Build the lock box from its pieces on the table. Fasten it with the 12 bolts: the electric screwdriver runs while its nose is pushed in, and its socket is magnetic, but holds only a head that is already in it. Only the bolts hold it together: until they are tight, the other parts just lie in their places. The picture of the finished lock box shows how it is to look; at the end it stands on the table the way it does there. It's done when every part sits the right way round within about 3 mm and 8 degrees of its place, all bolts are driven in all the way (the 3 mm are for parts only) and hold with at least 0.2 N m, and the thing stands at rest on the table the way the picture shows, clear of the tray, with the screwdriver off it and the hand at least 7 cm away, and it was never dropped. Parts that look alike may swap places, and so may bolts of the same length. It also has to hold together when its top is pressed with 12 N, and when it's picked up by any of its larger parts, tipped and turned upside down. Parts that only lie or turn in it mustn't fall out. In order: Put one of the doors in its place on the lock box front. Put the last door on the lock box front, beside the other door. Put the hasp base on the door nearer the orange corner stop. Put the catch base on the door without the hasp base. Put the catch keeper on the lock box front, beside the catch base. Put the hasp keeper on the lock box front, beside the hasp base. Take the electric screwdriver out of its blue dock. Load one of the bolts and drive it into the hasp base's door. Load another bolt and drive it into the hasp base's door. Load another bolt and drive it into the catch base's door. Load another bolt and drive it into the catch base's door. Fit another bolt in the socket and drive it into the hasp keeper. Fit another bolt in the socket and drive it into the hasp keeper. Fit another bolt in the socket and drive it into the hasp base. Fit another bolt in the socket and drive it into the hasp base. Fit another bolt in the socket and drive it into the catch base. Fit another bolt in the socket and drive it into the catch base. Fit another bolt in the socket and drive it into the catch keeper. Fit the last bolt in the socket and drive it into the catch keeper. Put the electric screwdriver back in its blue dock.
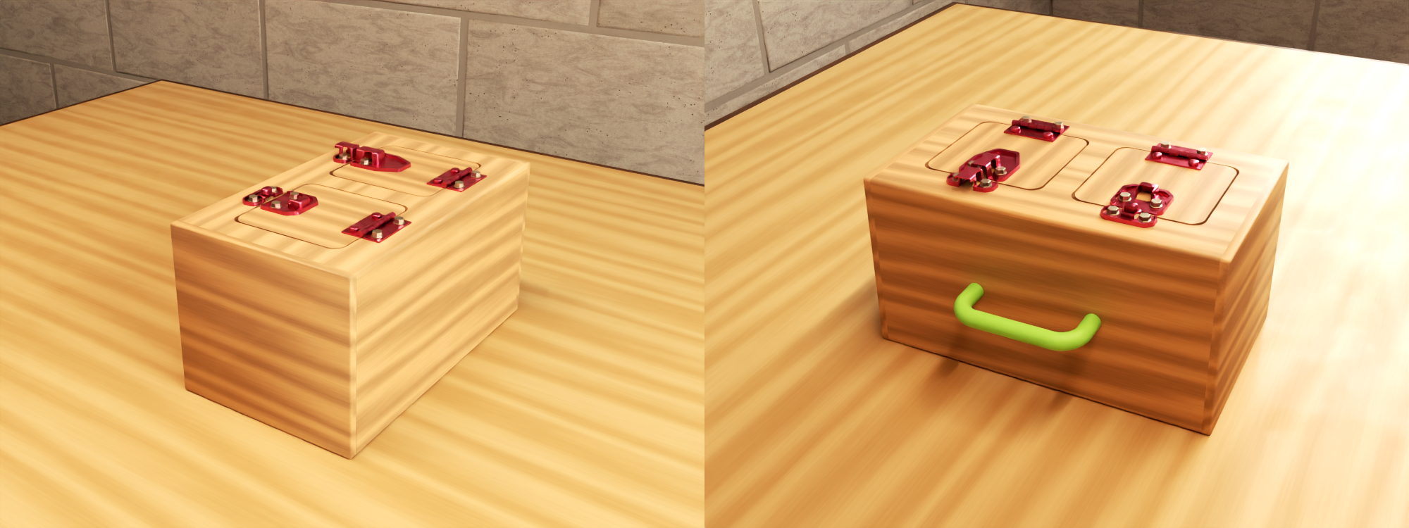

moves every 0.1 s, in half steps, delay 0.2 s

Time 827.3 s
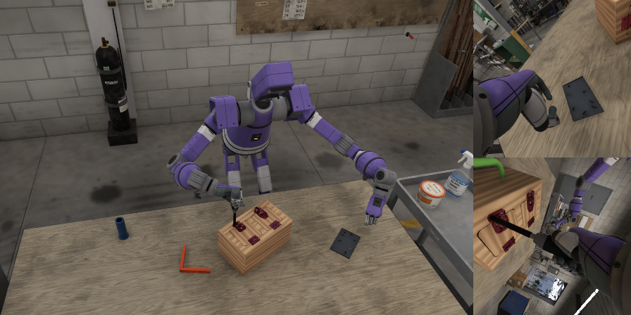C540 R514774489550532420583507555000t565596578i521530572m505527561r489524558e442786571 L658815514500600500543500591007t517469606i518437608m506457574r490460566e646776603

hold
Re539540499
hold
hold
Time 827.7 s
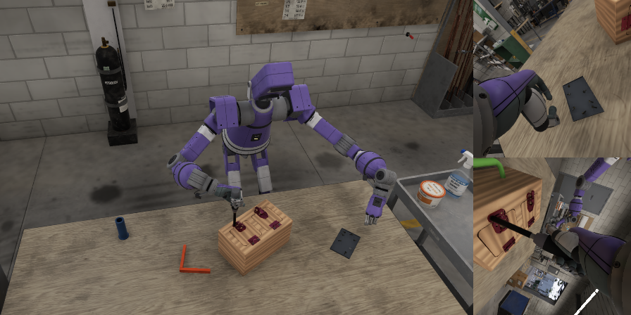C540 R514774489550532420583507555000t565596578i521530573m505527561r489524558e445789570 L658815514500600500543500591007t517469606i518437608m506457574r490460566e646776603

hold
hold
hold
hold
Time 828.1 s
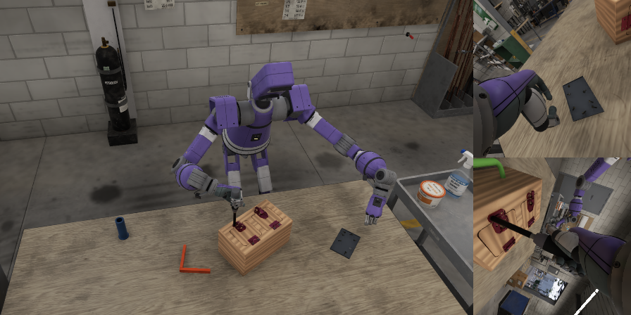C540 R514774489550532420583507555000t565596578i521530572m505527561r489524558e447790570 L658815514500600500543500591007t517469606i518437608m506457574r490460566e646776603

hold
hold
hold
hold
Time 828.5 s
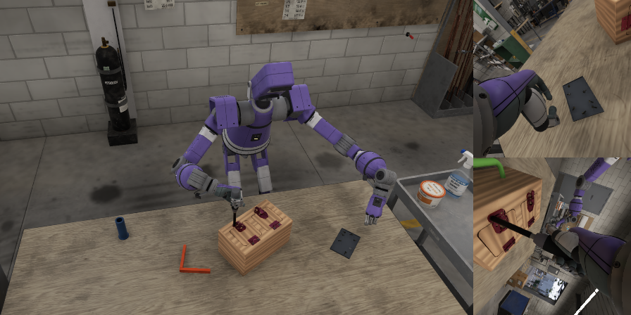C540 R514774489550532420583507555000t565596578i521530572m505527561r489524558e447790570 L658815514500600500543500591007t517469606i518437608m506457574r490460566e646776603

hold
hold
hold
hold
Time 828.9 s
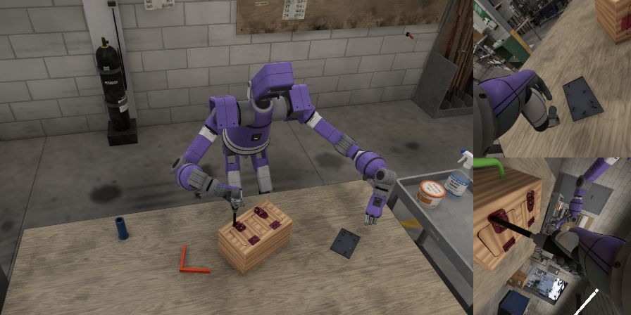C540 R514774489550532420583507555000t565596578i521530572m505527561r489524558e447790570 L658815514500600500543500591007t517469606i518437608m506457574r490460566e646776603

hold
hold
hold
hold
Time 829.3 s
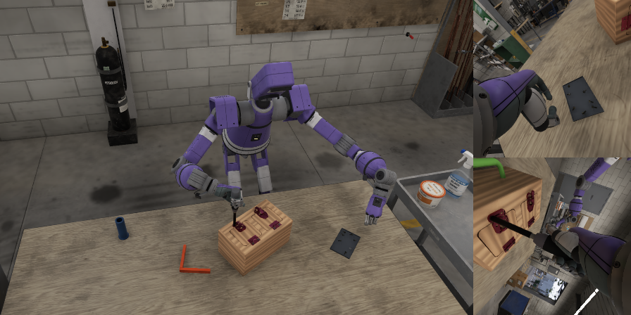C540 R514774489550532420583507555000t565596578i521530572m505527561r489524558e447790570 L658815514500600500543500591007t517469606i518437608m506457574r490460566e646776603

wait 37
R502504499
R502500499i500499495m500503498r500502495
R500494500
R500488500500500500500i500499496r500502496
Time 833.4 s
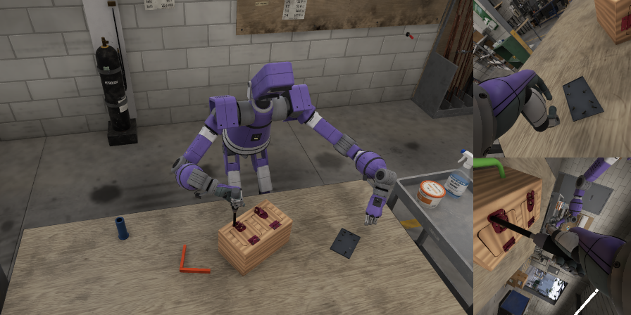C540 R515774489550532420583507555000t565596578i521530572m505527561r489524558e447790570 L658815514500600500543500591007t517469606i518437608m506457574r490460566e646776603

R501480502
R499466503m499502499
R499462503
R501468502
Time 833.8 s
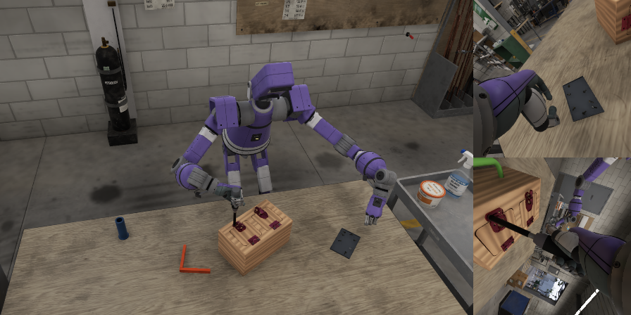C540 R515771489550532420583507555000t565596578i521530573m506527561r489524558e446789568 L658815514500600500543500591007t517469606i518437608m506457574r490460566e646776603

R500478500
Ri500500496r500502496
hold
hold
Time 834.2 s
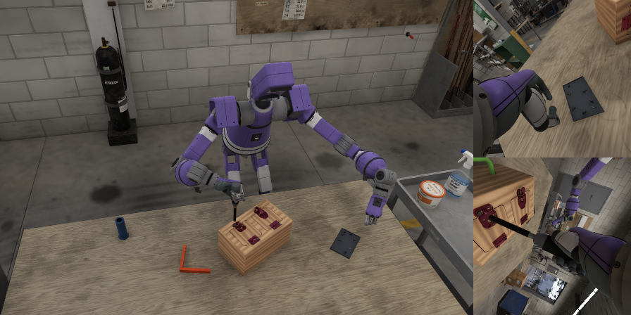C540 R514765489550532420583507555000t565596578i521530573m505527561r489524559e446786567 L658815514500600500543500591007t517469606i518437608m506457574r490460566e646776603

hold
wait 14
R500498500
R500494500 L502508504501498502500
R501492502 L506516508503496505500
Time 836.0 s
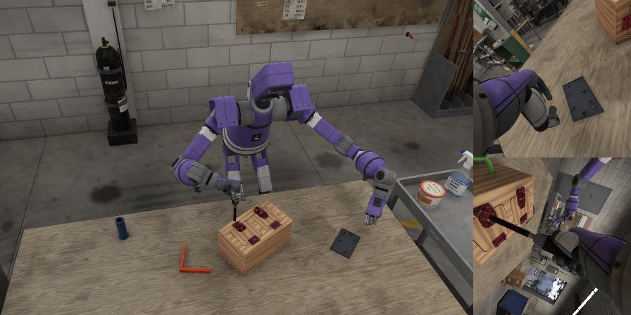C540 R514765489550532420583507555000t565596578i521530573m505527562r489524559e446786567 L658815514500600500543500591007t517469606i518437608m506457574r490460566e646776603

R508488503503502501500 L510532517504492509500
R516482506501508502500 L514548525505488515500
R528478509501514502500 L519560531507484519500
R541476512500518500500 L523568536508480523500
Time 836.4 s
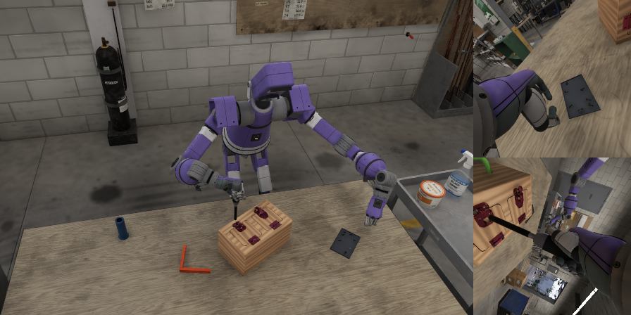C540 R516763489548533419585507553000t565596578i521530573m505527562r489524559e446785566 L660822517493600502537500593007t517469606i518437608m506457574r490460566e646778605

R556478516500526500500 L523568536506480522500
R564480519503530501500 L518556529504484518500
R569478521502532499500 L510542522504490514500
R569480521500532500500 L506526513502494508500
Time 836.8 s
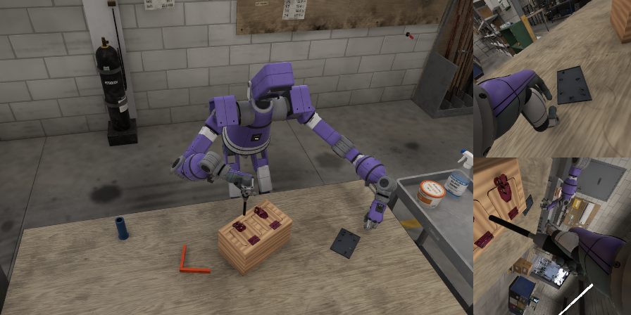C540 R527758492532533411593507537000t565596578i521530573m505527562r489524559e449785563 L664835525477597505524501597007t517469606i518437608m506457574r490460566e645782607

R559482517500528500500 L503512505
R548484513502524499500
R533490509502516499500
R523492507500510500500
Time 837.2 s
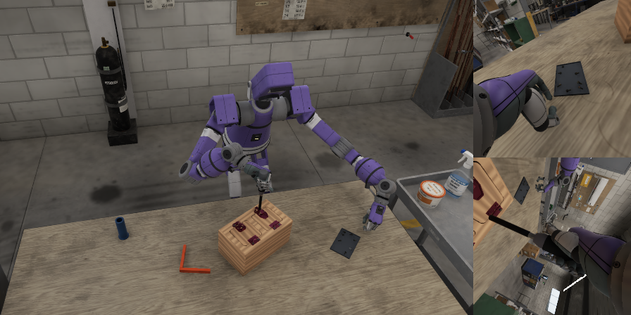C540 R539754495513533407598507516000t565596578i521530573m505527562r489524559e461785555 L664839526473596505521501598007t517469606i518437608m506457574r490460566e644782606

hold
hold
R500500500502500499500
hold
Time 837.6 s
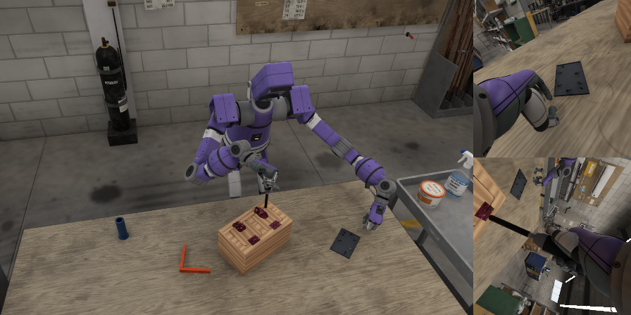C540 R541754496509533406599506511000t565596578i521530573m505527562r489524559e465785553 L664839526473596505521501598007t517469606i518437608m506457574r490460566e644782606

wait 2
B500501499
B499504495
B498508490
B496513484
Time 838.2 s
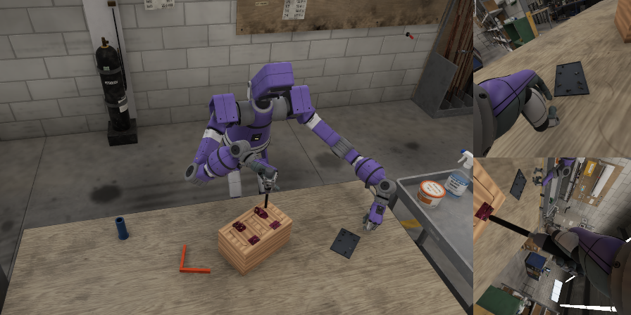C540 R541754496508533406599506511000t565596578i521530573m505527562r489524559e465785554 L664839526474596505522501598007t517469606i518437608m506457574r490460566e645782606

B495519479
B495523474
L503502501 B494526469
R500500500 B493530465
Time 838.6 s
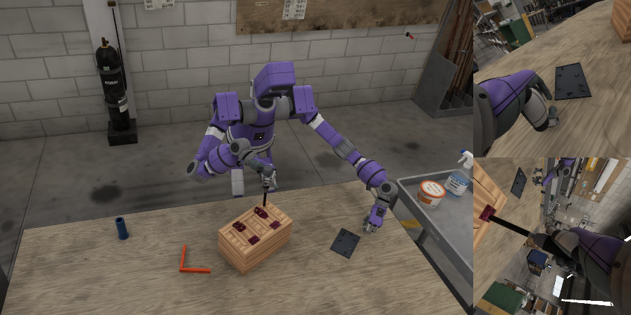C540 R539754500503533406600506505000t565596578i521530573m505527562r489524559e466785562 L664838522474596507528501596007t517469606i518437608m506457574r490460566e649782603

B493532462
B492534460
B492536458
B492537456
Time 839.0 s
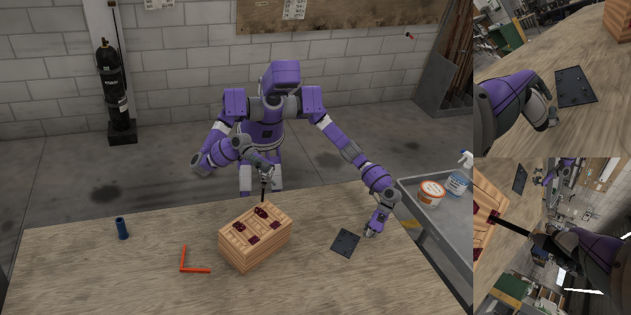C540 R535754506492533406600506494000t565596578i521530573m505527562r489524559e470785576 L662839514475596510539501592007t517469606i518437608m506457574r490460566e656782596

B492538455
B491537456
B492537457
B492535459
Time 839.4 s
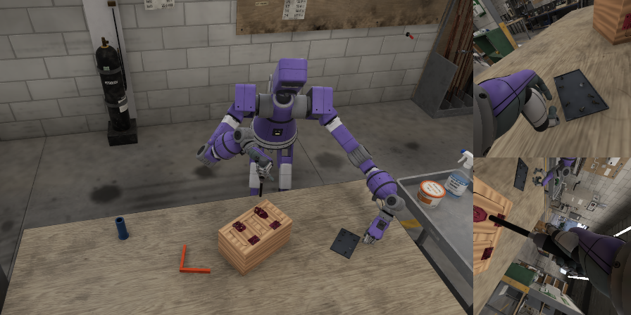C540 R532754515480533408598506480000t565596578i521530573m505527562r489524559e477785593 L659839505476596513551501586007t517469606i518437608m506457574r490460566e664782588

B492533461
L500500500 B493530464
B494527469
B495524472
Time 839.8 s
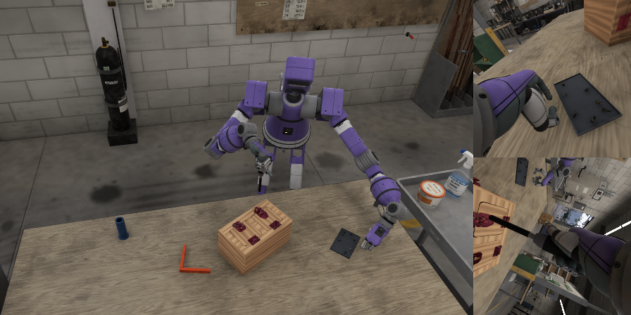C540 R531754523469533411595506469000t565596578i521530573m505527562r489524559e485785607 L655839498478596516560501580007t517469606i518437608m506457574r490460566e670782579

B495520476
B496514482
B497510488
B499505494
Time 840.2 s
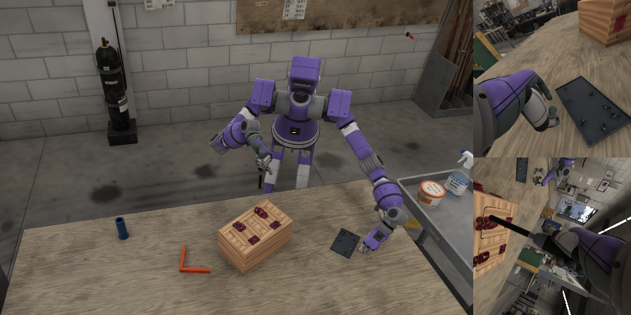C540 R530754527462533414592506462000t565596578i521530573m505527562r489524559e490785615 L652839494479596517566501575007t517469606i518437608m506457574r490460566e673782574

hold
hold
hold
hold
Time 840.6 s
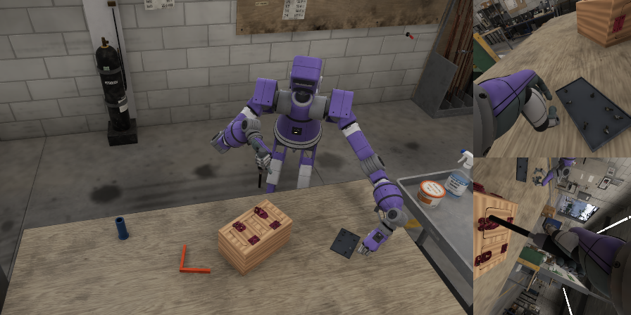C540 R529754528461533414592506461000t565596578i521530573m505527562r489524559e491785615 L651839493479596518567501574007t517469606i518437608m506457574r490460566e673782573

hold
hold
hold
hold
hold
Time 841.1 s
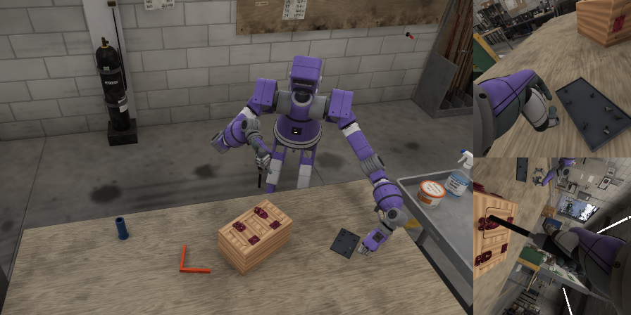C540 R529754528461533414592506461000t565596578i521530573m505527562r489524559e491785616 L651839493479596517567501574007t517469606i518437608m506457574r490460566e673782573

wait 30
L495504504
L488508508500498500500
L479516512
L474522514500498500500
L474524516500496500500
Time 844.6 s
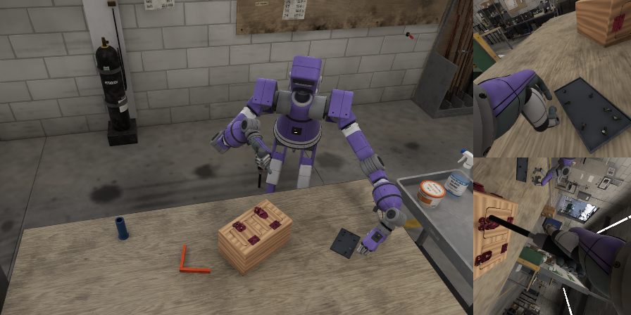C540 R529754528461533414592506461000t565596578i521530573m505527562r489524559e491785616 L650840494479596517566501575007t517469606i518437608m506457574r490460566e674785575

L478524515
L486522509
L491520504
L498514501
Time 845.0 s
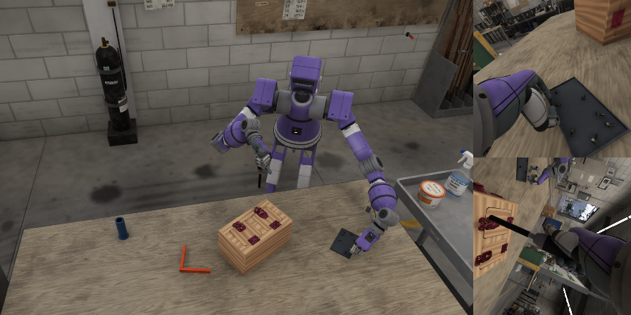C540 R529754528461533414592506461000t565596578i521530573m505527562r489524559e491785616 L644845497479596517565501576007t517469606i518437608m506457574r490460566e674789578

L501508502
hold
hold
hold
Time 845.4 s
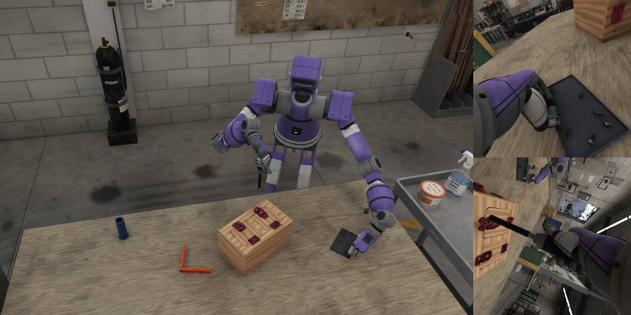C540 R529754528461533414592506461000t565596578i521530573m505527562r489524559e491785616 L644848498479596517565501576007t517469606i518437608m506457574r490460566e673789578

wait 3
L500500500
L500502500
L500504500
L500504500
L500504500
hold
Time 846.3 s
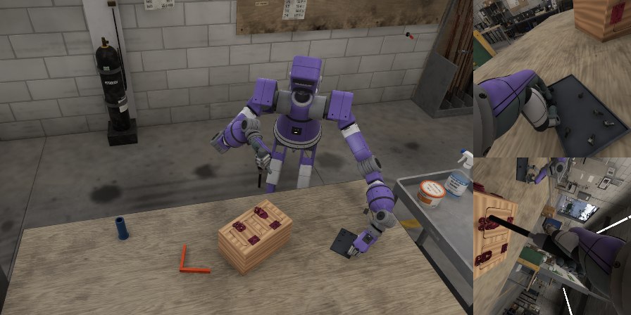C540 R529754528461533414592506461000t565596578i521530573m505527562r489524559e491785616 L644848498479596517565501576007t518469606i518437608m506457574r490460566e673789578

Lt500499500
hold
hold
hold
Lt499500501e492508502
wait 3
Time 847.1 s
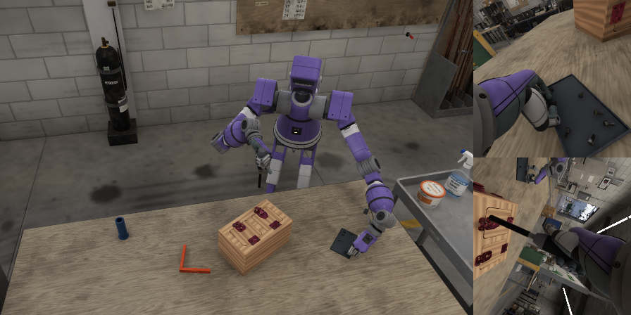C540 R529754528461533414592506461000t565596578i521530573m505527562r489524559e491785616 L644848498479596517565501576007t518469606i518437608m506457574r490460566e672790578

hold
Lt499498500i500503500
L500504500t500498499i501502499r500500499
Lt500496498i501504498m500500497r500500497
L500504500t500496498i501504498
Lt500496499i500503499m500500497r500500497
Lm500500497r500500497
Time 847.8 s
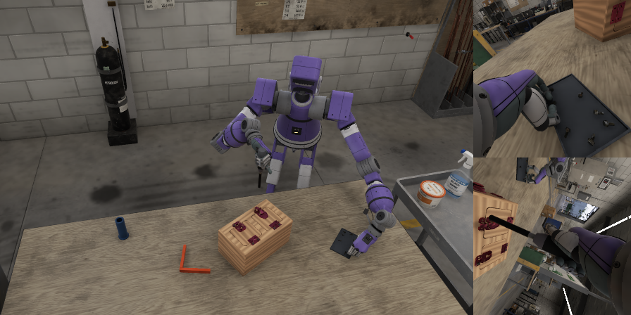C540 R529754528461533414592506461000t565596578i521530573m505527562r489524559e491785615 L644848498479596517565501576002t518466605i519441606m506457572r490460564e672790578

L500500500t500497500i500501500m500500497r500500497
Li500501500m500500497r500500497
Li500502500m500500497r500500497
Lt499498500m500500497
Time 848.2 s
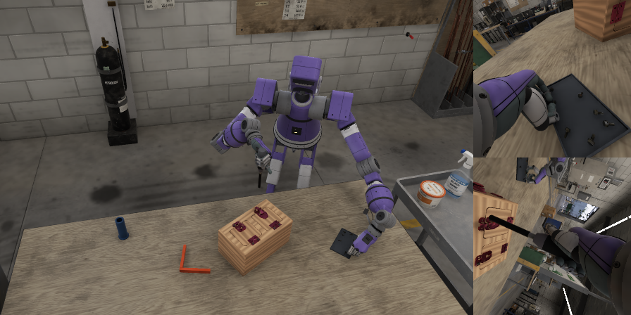C540 R529754528461533414592506461000t565596578i521530573m505527562r489524559e491785615 L644848498479596517565501576000t519463605i519443606m506456568r490460560e672790578

Li500502500m500500497r500499498
Lt499498500m500499498
Lt499503502i499497502m500501505r500501506
L500502500r500501506
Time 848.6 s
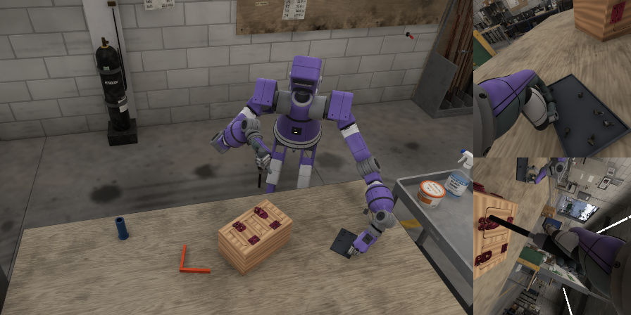C540 R529754528461533414592506461000t565596578i521530573m505527562r489524559e491785615 L644848498479596517565501576000t518461605i519445606m506456565r490459558e672790578

Lt500502501i500499501m500500509r500501507
Lt500498499i500503499m500499504r500500502
Lt500496498i501505498m500499499r500499498
Lm500500497r500500497
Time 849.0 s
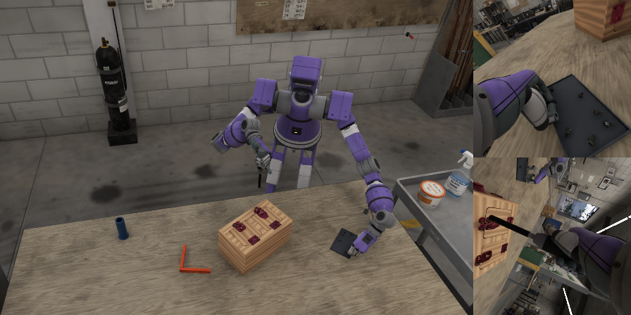C540 R529754528461533414592506461000t565596578i521530573m505527562r489524559e491785615 L644848498479596517565501576000t518463606i519443607m506457573r490460565e672790578

Lt500497499m500500497r500500497
L500502500m500500497r500500497
Lm500500497
Lm500500497r500500497
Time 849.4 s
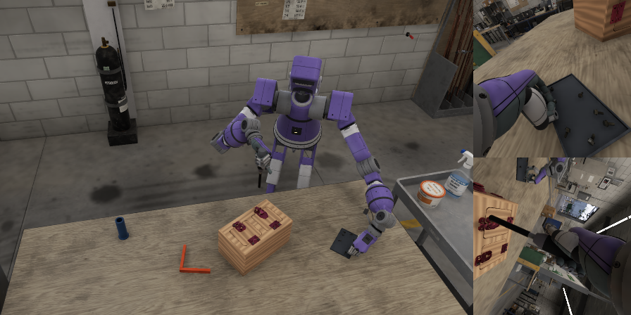C540 R529754528461533414592506461000t565596578i521530573m505527562r489524559e491785615 L644848498479596517565501576000t518461605i519446606m507457569r490460561e672790578

Lm500500497r500499497
Lm500500497
Lm500499498
Lm500499498r500499499
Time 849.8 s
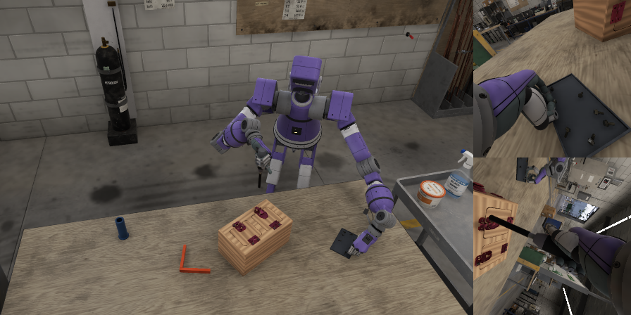C540 R529754528461533414592506461000t565596578i521530573m505527562r489524559e491785615 L644848498479596517565501576000t518461605i519446606m507456565r490459557e672790578

hold
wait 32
R503502501502502499500 L500500500
R505508502504504498500 L500496500
R512516501507508497500 L499492503
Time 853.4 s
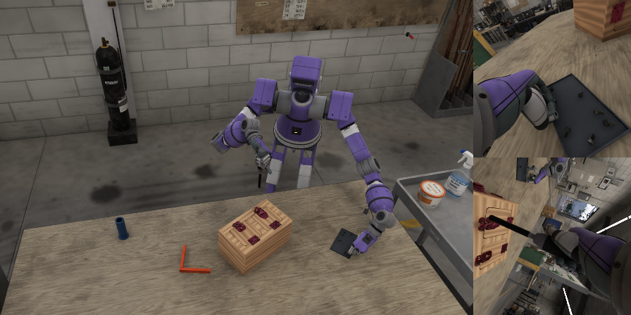C540 R530754528461533414592506460000t565596578i521530573m505527562r489524559e491785615 L644848498479596517565501576000t518460605i519446606m507455563r490458556e672790578

R517528503513514494500 L494486507500498500500i500502499
R525538506515520491500 L488486517500494500500
R531548510519524489500 L479488530500488500500
R533554509520526486500 L467492544501484502500
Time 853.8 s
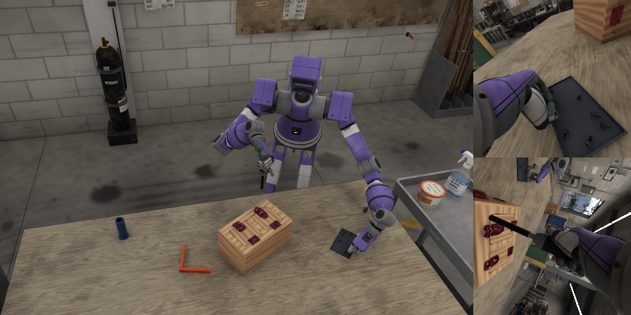C540 R533760529454542421588506452000t565596578i521530573m505527562r489524559e495787612 L643846500479596516563501577000t518460605i519446606m507455563r490458556e675791581

R535556508520528486500 L456496558499482503500
R535556508519528484500 L445502567499478503500
R534556506518528483500 L439504573499476503500
R532558507520528482500 L439506573501476502500
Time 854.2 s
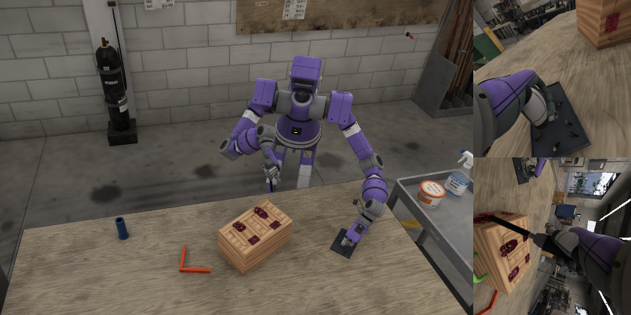C540 R540773531445557438577505436000t565596578i521530573m505527562r489524559e505792608 L634845511476596513552502585000t518460605i519446606m507455563r490458556e682796595

R531556505518528481500 L448508564501480502500
R531556505515526480500 L457510551499482503500
R532556507515526480500 L468510539499486503500
R533558509515528480500e530516499 L478510528500490500500
